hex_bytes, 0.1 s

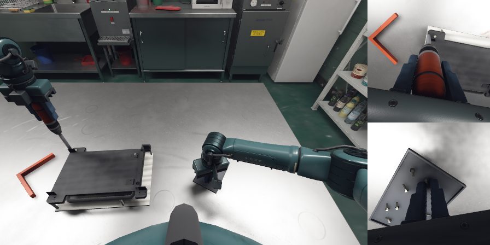R 89 610 331, -1 100 4, -95 0 -30, 8. L -435 374 418, -1 100 0, 100 1 3, 34. Base. Head 0 44. Camera 1386, 0 69 72, 100 0 0

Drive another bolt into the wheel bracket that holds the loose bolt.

800800800800800800EAC800800800800800800C7A800800800800800
